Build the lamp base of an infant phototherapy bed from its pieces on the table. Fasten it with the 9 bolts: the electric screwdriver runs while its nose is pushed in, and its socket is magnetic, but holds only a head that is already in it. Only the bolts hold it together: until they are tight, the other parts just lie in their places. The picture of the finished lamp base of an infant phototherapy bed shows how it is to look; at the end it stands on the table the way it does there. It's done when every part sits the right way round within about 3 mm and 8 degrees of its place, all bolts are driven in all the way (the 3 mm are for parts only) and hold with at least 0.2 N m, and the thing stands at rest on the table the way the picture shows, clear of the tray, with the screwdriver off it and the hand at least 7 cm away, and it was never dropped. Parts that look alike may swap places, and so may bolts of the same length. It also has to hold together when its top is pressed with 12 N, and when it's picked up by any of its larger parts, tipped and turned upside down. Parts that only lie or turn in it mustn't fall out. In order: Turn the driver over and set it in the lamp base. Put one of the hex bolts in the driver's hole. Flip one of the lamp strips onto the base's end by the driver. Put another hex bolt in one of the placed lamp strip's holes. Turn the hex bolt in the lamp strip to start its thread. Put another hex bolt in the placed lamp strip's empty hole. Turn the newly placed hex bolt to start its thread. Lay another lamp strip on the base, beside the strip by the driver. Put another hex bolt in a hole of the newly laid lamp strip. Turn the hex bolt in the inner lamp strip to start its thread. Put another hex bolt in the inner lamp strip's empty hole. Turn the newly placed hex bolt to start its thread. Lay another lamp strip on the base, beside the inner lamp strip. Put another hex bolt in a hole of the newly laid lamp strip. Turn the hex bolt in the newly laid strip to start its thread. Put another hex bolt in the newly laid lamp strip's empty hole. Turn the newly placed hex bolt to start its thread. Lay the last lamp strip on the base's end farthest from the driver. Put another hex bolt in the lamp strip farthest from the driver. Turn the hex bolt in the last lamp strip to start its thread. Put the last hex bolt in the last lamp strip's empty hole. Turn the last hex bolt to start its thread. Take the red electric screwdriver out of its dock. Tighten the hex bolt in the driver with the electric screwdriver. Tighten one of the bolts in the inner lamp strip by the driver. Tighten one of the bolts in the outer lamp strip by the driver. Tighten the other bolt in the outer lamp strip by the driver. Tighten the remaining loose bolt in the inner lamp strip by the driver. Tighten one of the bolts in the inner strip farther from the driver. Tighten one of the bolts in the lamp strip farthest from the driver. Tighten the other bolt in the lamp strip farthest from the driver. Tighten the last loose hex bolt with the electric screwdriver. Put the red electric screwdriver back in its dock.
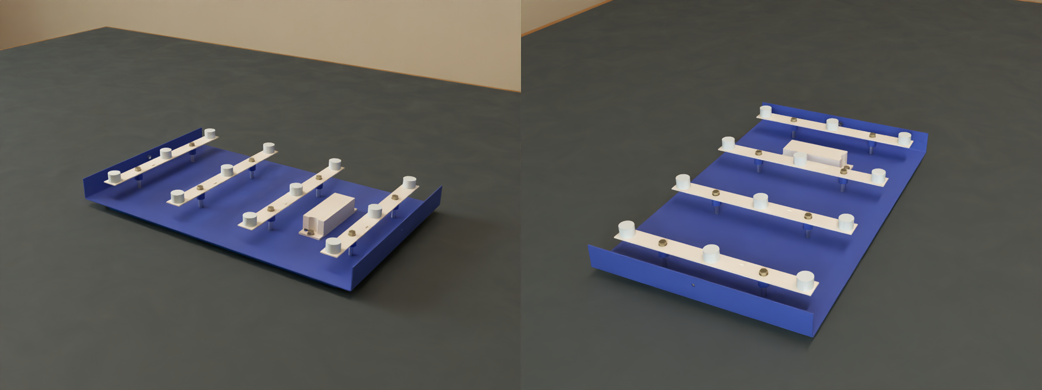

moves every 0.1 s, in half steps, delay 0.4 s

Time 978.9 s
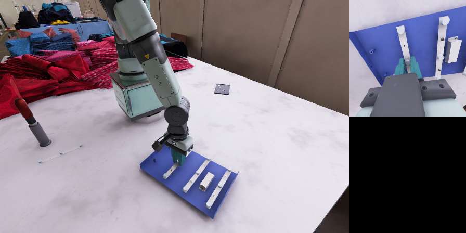C535 R501628360500600500579500439018e469495372

R507460508500496498500
R515458523498494496500
R531464542497488492500
R544474559497482488500
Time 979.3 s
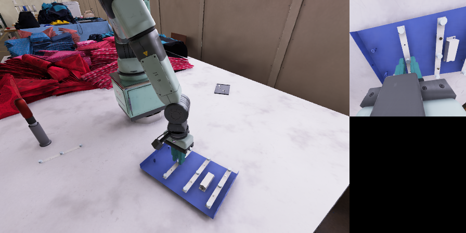C535 R501625360500600500579500439018e468494373

R556482572495478486500
R559488578493476484500
R556494572495478486500
R546496563497480490500
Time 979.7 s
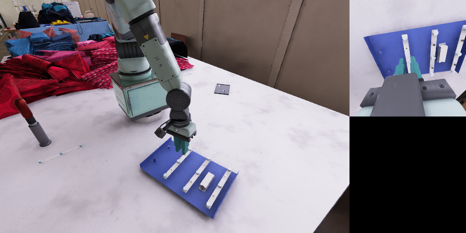C535 R506617366504600499583496444018e467487378

R537498554496484494500
R539496557495484492506e600490598
R548494569493480490500
R555494582491476489500
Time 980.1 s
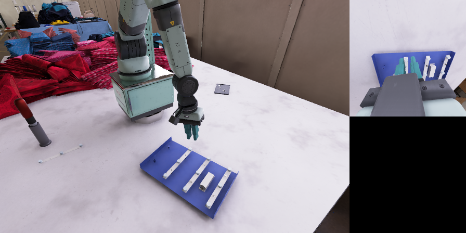C535 R517615381515599496589485458018e484480390

R557498588491474491500
R554500590493476492500
R553500589492476494500
R551500589490474495500
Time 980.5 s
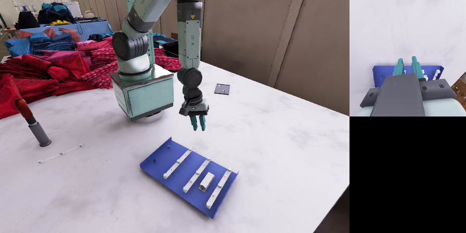C535 R526614394522597495593478471024e504477410

R552500591490474495500
R552500595490474495500
R552502595492472498500
R550504595492472501500
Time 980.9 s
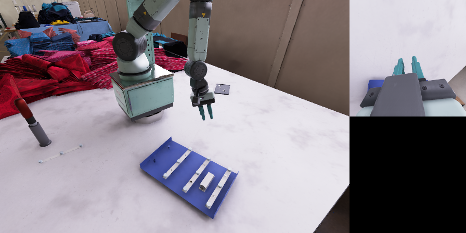C535 R537614412528596493595471489024e516478432

R552504597492474501500
R550504599492474501500
R546506597492474503500
R544506601492472505500
